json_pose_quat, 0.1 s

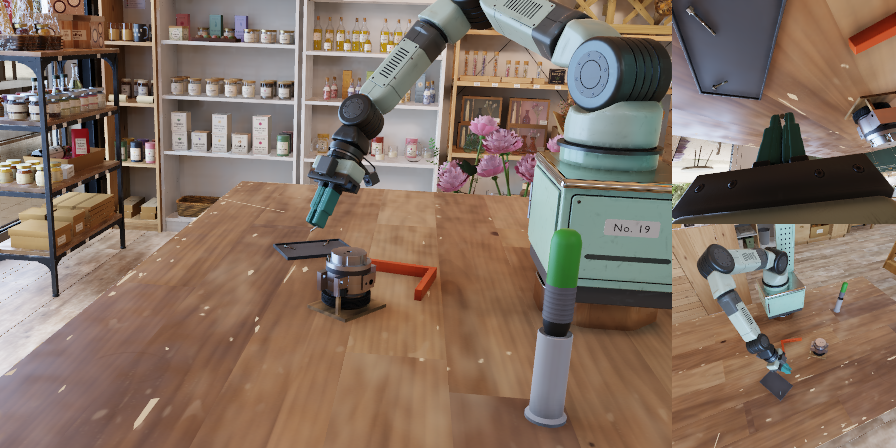R 489 -148 84, 31 46 -83, -83 56 0, 6. Camera 312 1167 430, 10 -96 -26, -99 -11 3
{"arm": {"position": [0.489, -0.148, 0.084], "rotation": [0.254, -0.447, 0.847, 0.136], "gripper": 0.006}}

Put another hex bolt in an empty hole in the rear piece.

{"arm": {"position": [0.481, -0.106, 0.115], "rotation": [0.170, -0.488, 0.851, 0.099], "gripper": 0.005}}
